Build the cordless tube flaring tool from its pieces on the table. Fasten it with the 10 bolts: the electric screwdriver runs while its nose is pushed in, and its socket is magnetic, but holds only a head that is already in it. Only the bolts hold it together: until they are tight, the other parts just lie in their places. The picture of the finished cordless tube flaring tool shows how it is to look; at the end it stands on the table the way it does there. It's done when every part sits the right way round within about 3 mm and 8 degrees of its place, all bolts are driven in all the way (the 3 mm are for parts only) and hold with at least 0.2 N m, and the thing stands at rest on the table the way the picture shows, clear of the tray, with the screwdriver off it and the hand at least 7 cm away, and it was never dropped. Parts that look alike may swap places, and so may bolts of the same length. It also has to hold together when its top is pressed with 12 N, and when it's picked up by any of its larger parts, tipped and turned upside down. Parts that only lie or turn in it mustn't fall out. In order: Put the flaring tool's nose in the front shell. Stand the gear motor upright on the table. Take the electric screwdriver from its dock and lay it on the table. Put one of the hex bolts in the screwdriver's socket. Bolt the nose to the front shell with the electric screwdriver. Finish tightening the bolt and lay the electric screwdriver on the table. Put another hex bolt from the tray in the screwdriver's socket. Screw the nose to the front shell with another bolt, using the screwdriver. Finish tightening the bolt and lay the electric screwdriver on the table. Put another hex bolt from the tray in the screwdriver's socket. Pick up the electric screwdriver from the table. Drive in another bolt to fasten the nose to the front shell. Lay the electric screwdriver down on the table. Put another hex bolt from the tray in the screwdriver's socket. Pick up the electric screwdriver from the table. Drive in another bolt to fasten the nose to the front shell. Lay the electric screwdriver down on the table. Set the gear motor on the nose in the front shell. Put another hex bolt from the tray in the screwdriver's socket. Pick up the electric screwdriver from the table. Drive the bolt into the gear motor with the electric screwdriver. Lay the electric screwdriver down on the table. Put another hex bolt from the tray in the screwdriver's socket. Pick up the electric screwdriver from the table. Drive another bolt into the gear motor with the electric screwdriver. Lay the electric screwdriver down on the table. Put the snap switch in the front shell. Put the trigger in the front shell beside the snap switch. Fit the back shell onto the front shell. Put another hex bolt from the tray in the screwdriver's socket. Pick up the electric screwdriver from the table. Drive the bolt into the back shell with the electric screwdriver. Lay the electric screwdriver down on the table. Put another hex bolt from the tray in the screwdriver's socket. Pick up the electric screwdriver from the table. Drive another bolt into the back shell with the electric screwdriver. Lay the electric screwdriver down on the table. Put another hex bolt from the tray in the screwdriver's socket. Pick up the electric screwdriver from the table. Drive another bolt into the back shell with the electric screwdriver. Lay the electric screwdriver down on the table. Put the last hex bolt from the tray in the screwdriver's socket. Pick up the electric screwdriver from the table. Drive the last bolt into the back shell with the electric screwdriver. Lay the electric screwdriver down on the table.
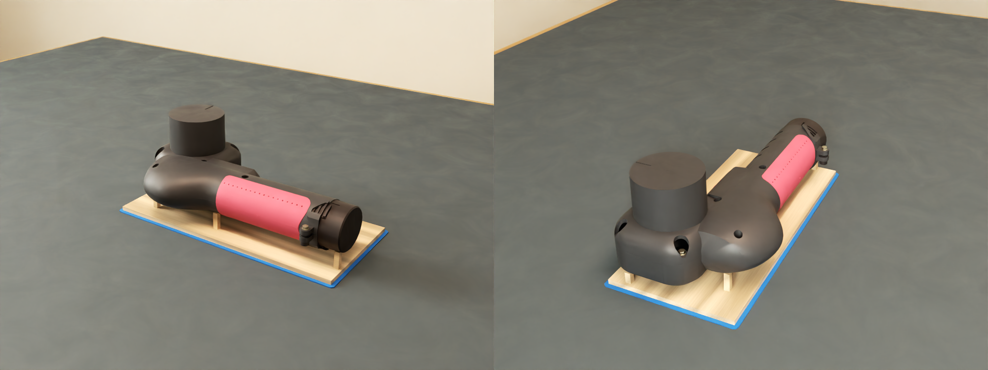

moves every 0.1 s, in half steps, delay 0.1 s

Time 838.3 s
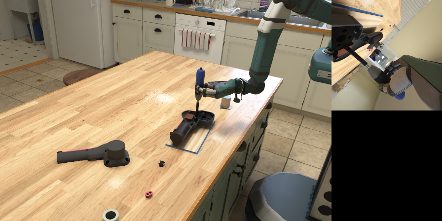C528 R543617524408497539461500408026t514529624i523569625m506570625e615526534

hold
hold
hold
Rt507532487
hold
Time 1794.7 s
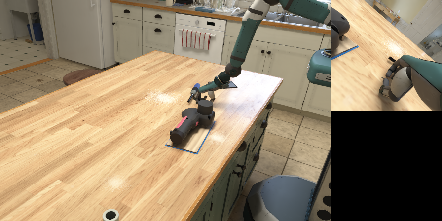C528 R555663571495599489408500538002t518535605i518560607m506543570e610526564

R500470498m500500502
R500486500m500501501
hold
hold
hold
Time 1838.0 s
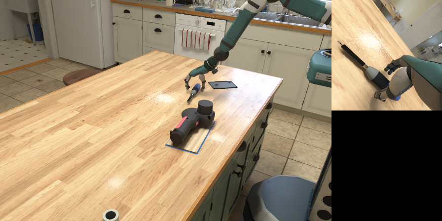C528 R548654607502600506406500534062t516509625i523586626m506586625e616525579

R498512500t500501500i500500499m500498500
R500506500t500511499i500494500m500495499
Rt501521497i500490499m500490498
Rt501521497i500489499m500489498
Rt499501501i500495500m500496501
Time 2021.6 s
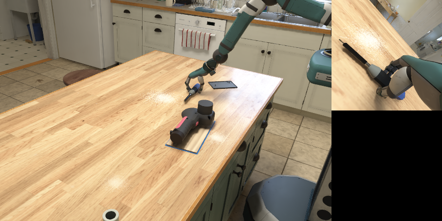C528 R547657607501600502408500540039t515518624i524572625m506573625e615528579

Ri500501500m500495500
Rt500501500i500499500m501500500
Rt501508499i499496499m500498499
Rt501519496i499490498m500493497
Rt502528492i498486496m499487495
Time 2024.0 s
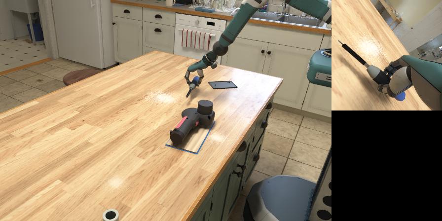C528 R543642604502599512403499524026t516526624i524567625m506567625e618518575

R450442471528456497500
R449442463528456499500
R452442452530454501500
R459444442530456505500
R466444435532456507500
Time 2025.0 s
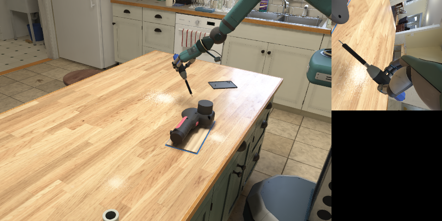C528 R524613577466576555414499449026t516526624i524567625m506567625e622504556

R517450417532464523500
R525448420534468527500
R535452423533470531500
R539460427533472533500
R544468432531476535500
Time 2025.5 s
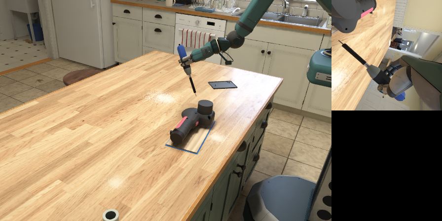C528 R530600557434545559433499426026t516526624i524567625m507567625e627497547

R552472436531478537500
R559480443530480541500
R563492449530484541500
R554510457523488534500
R541526464516490524500
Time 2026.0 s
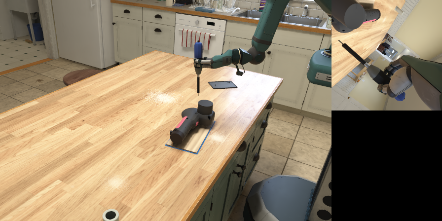C528 R542594543416508554445500416026t516526624i524567625m507567625e625499542

R527532472509494513500
R514530483503496506500t501527491
R505518490
hold
hold
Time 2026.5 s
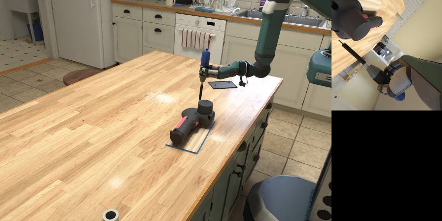C528 R547601538414498551449500414026t516526624i524567625m507567625e617510537

hold
hold
hold
hold
hold
Rm499487495
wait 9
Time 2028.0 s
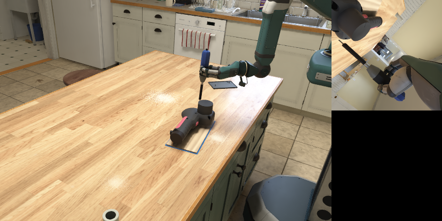C528 R547600538414498551449500414026t516526624i524567625m506567625e617510537

hold
hold
Rt500527491
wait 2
R502500498
R503504494500498498500
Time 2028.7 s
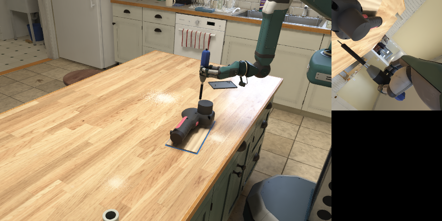C528 R547601538414498551449500414026t515525624i524567625m506567625e617510537

R501506490
R501504490502498498500
R501504490
R503508494
R502510498500500500500
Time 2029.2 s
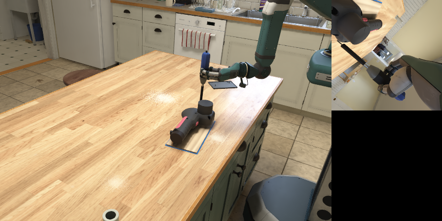C528 R547602536413499549451501413026t515525624i524567625m506567625e617511536

R500512500
R500510500
R500510500t502527491
R500510498
R500510498
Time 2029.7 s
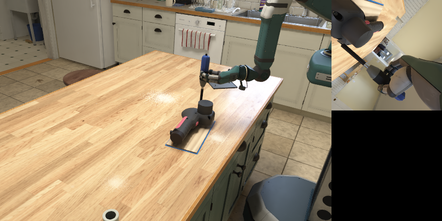C528 R547605536413499549451501413026t515525624i524567625m506567625e615513536

R500508498
R500504498500500500500
hold
hold
hold
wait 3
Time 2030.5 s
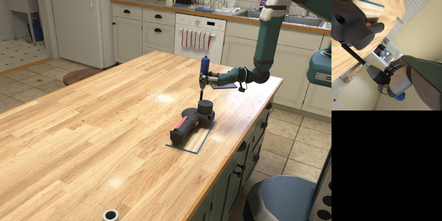C528 R547607535413499549451501413026t516525624i524567625m506567625e614515536

hold
hold
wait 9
R500500498
hold
R500502498500500500500
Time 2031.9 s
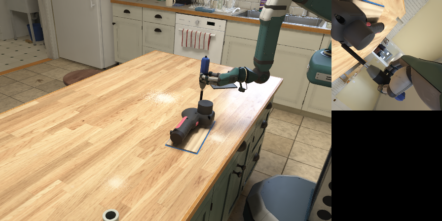C528 R547607535413499549451501413026t516525624i524567625m506567625e614515535

R502504498
R500506500
R500504500
R500502500
hold
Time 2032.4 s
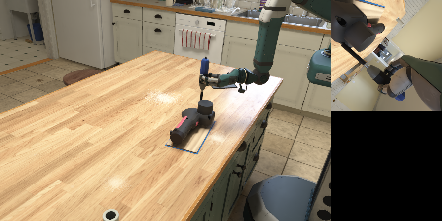C528 R547608535413499549451501413026t515525624i524567625m506567625e614516535

hold
hold
hold
hold
hold
hold
Rt501528490
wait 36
Rt502528490
hold
hold
hold
hold
hold
hold
hold
hold
hold
hold
hold
hold
hold
hold
hold
hold
hold
hold
hold
hold
hold
hold
hold
hold
hold
hold
hold
hold
hold
R500504500t502530489i497483495m500486495
R500514498t502531488m500486494
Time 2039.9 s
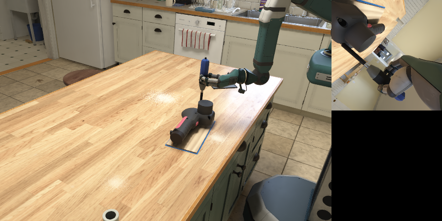C528 R547609535413499549451501413026t516525624i524567625m506567625e614516535

R500518498
R502516500
R502512500m499485494
R502510500
R500508500500500498500i499482494
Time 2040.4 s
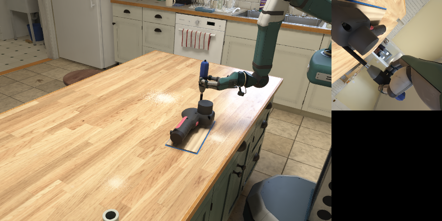C528 R547612534413498549451501413026t514526623i523567625m507567625e612520535

Rt504530489
R502506500
hold
hold
R504508500
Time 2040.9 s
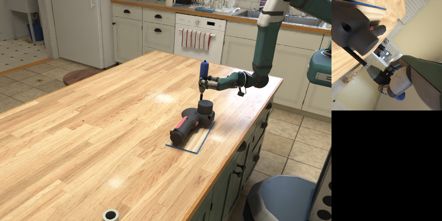C528 R547612534413498548451501413026t514526624i524567625m507567625e612520535

Rt504531488
R502506502
hold
R502506500t505531489
R502508500
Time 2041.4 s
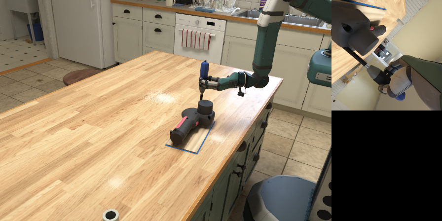C528 R547612534413498549451501413026t514526623i524567625m507567625e612520535

hold
Rt505531488
R502508502
hold
hold
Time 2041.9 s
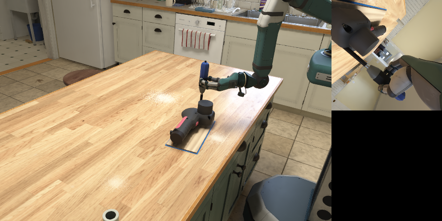C528 R547612534413498549451501413026t515526624i524567625m507567625e612520535

hold
R500508502
hold
hold
hold
